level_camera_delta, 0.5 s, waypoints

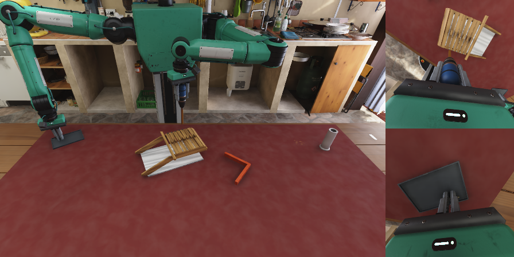R -696 685 834, 0 100 0, -90 0 -43, 6. L -45 429 815, 0 100 -1, -85 -1 -52, 36. Base. Camera 700, 0 60 80, 100 -1 0

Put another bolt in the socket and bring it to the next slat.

R505499487500500500499 L501499500500501500464 B500500501
